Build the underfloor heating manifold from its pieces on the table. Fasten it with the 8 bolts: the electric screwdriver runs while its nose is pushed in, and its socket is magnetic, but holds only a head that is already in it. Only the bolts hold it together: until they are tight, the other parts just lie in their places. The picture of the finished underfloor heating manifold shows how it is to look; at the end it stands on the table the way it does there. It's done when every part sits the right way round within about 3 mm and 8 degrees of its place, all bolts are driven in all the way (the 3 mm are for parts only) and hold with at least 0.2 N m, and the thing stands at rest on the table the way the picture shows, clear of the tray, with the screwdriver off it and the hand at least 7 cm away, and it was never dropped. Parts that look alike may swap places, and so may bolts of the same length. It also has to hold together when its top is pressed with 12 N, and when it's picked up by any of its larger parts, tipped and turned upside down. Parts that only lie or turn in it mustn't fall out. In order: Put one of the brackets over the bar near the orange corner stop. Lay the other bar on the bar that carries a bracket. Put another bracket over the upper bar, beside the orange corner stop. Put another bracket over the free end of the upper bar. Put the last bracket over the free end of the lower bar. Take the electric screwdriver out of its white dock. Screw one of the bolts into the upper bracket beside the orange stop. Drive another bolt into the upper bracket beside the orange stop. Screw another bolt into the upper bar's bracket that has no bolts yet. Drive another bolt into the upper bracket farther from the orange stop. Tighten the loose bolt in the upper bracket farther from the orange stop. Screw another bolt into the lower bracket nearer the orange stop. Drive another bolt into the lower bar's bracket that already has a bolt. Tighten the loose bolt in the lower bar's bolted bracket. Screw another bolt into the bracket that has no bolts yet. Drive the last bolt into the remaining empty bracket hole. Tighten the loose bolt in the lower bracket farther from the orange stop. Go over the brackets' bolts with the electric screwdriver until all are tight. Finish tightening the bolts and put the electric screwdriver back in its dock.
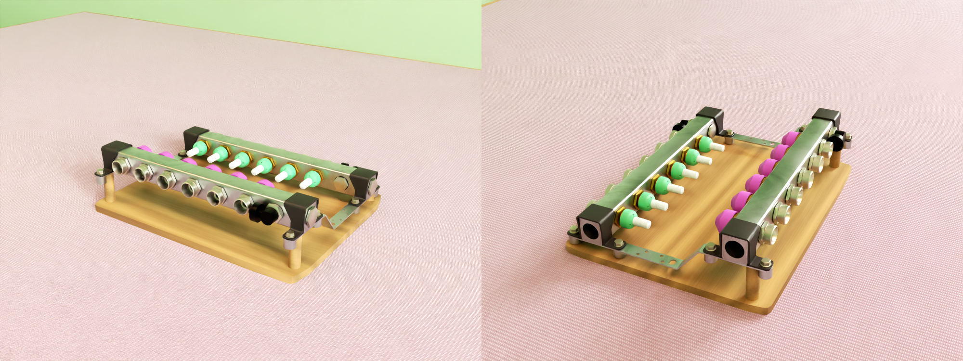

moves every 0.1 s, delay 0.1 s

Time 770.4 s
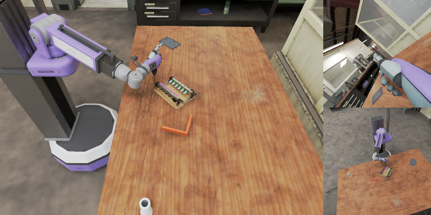C549 R487661495483498598598494517000t565595580i522531567m505530568r489529569l472537572e447663453

R499502501
R500502500
R500503500500500500500
R500504499501500500500
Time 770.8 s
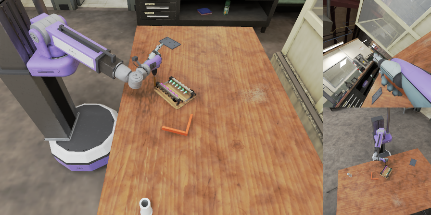C549 R487662496483499599598494517000t565595580i522531567m505530567r489529569l472537572e447663453

R499504499
R499504499
hold
R500502500
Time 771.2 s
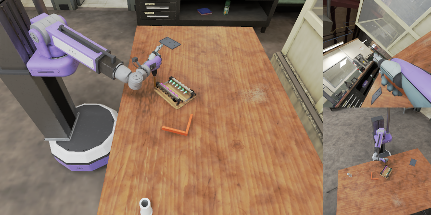C549 R486663495483498599598493517000t565595580i522531567m505530567r489529569l472537572e447664453

hold
hold
R500502500
hold
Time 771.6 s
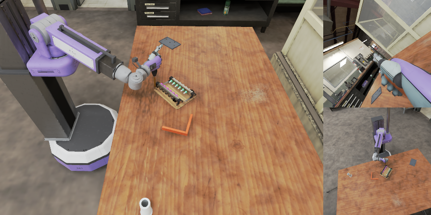C549 R486663495483499598598493517000t565595580i522531567m505530567r489529569l472537572e447664453

hold
R500502499
hold
hold
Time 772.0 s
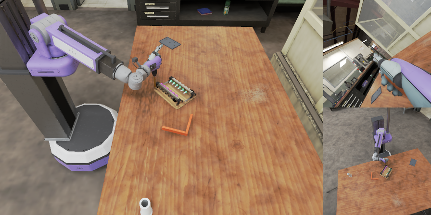C549 R486664495483499598598493517000t565595580i522531567m505530567r489529569l472537572e447664453

hold
hold
hold
hold
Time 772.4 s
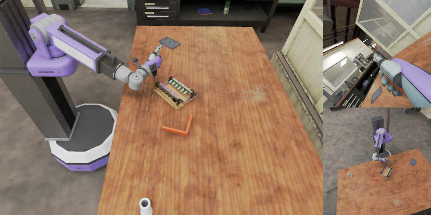C549 R486664495482499598598493518000t565595580i522531566m505529567r489529569l472537572e447664453

R500502500502500500500
hold
hold
R500501500
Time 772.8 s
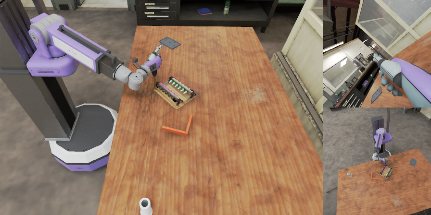C549 R486664495482498598598493517000t565595580i522531566m505529567r489529569l472537572e447664453

hold
hold
hold
hold
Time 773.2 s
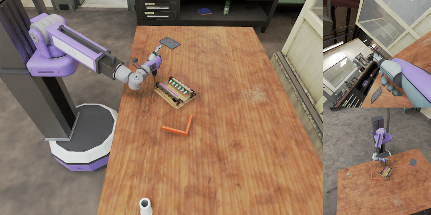C549 R486664495483499598598493517000t565595580i522531566m505529567r489529569l472537572e447664453

hold
hold
hold
hold
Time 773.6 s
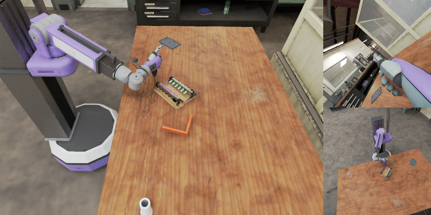C549 R486664495483499598598493517000t565595580i522531566m505529567r489529569l472537572e447664453

hold
hold
hold
hold
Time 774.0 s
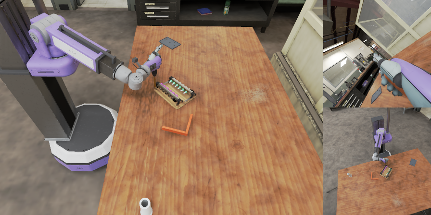C549 R486664495483499598598493517000t565595580i522531566m505529567r489529569l472537572e447664453

hold
hold
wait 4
R500501500
R500499500500498500500
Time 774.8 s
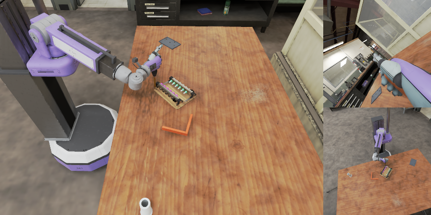C549 R486664495483499598598493517000t565595580i522531566m505529567r489529569l472537572e447664453

R499497499
R499497499500498500500
R499497499501498500500
R500496500500498500500
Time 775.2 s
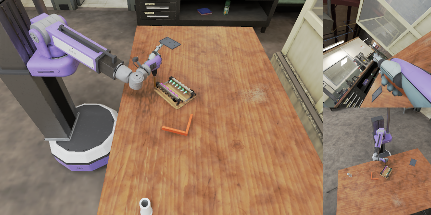C549 R486663495480499598598494520000t565595580i522531566m505529567r489529569l472537572e448663453

R499496500
R499496500
R499497500
hold
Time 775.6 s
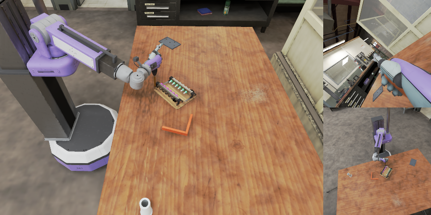C549 R486662495479499598598494521000t565595580i522531566m505529567r489529569l472537572e449663452

hold
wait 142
R499495500
R499490500
R500482504
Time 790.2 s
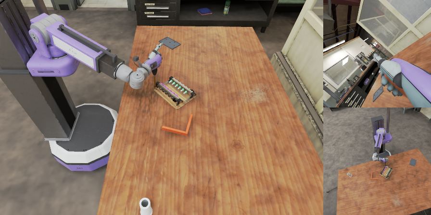C549 R486660495479499598598494521000t565595580i522531566m505529567r489529569l472537572e448661453

R502474509
R506473522500501500500
R510476538500502500500
R514483549500503500500
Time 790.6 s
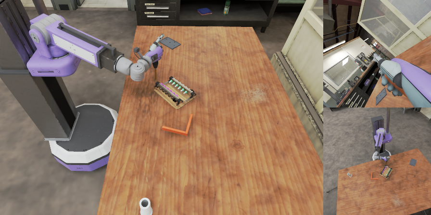C549 R489651504480499598598494520000t565595580i522531566m505529567r489529569l472537572e450653460

R515488553500504500500
R515494554500504500500
R515498555500504500500
R514502555499504500500
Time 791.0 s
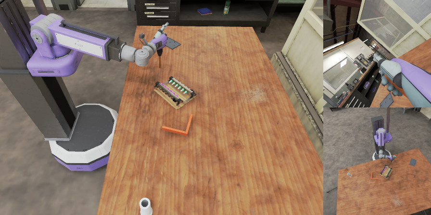C549 R495648527484498599598493516000t565595580i522531566m505529567r489529569l472537572e452651479

R513503555499504500500
R512503555499504500500
R511503555499504500500
R511503556499504500500
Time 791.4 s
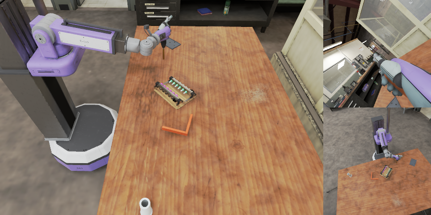C549 R501649549488499599599493512000t565595580i522531566m505529567r489529569l472537572e455652498

R510501555500504500500
R510501555500504500500
R510503557499504501500
R511504558499504501500
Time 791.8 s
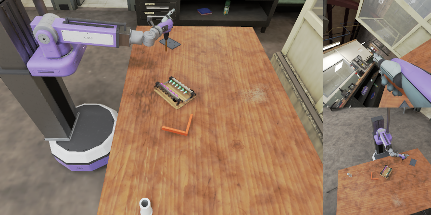C549 R505650573492498600599493508000t565595580i522531566m505529567r489529569l472537572e457653517

R510503557499504500500
R509503556499504500500
R508504556499504500500
R508506555499504500500
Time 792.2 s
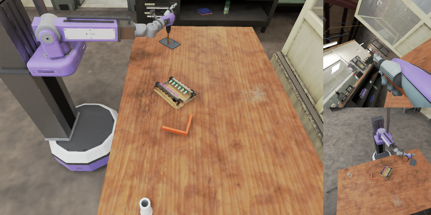C549 R510652596497498600600493503000t565595580i522531566m505529567r489529569l472537572e460655538

R508509555499504500500
R508513553
R507518551499503500500
R505520542499503500500
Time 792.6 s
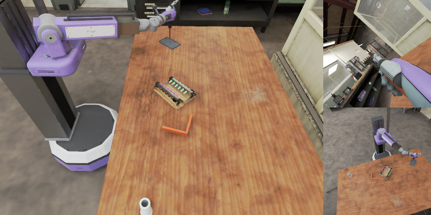C549 R513658621501499600600493499000t565595580i522531566m505529567r489529569l472537572e463659557

R503521531499503500500
R502519518
R500516507
R499509501
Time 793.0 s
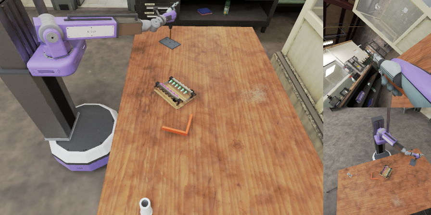C549 R514665628503499600600493497000t565595580i522531566m505529567r489529568l472537572e464666566

R498504499
hold
hold
hold
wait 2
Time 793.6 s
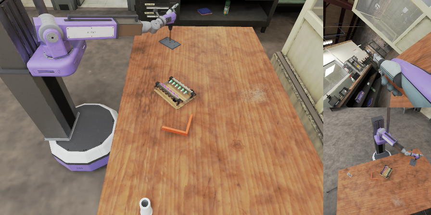C549 R514667628503499600600493497000t565595580i522531566m505529567r489529568l472537572e464667566

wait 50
R499501499
R499504499
R499505499
R499504499
R499502499
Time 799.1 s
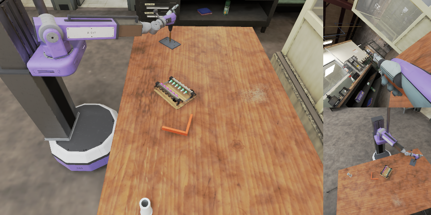C549 R514669627503499600600493497000t565595580i522531566m505529567r489529568l472537572e464669566

R499501498
hold
hold
hold
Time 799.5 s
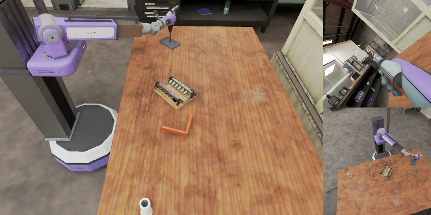C549 R514670627503499600600493497000t565595580i522531566m505529567r489529568l472537572e464670566

hold
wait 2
R498499500500499501500
R496499500500497501500
R493499500500492500500
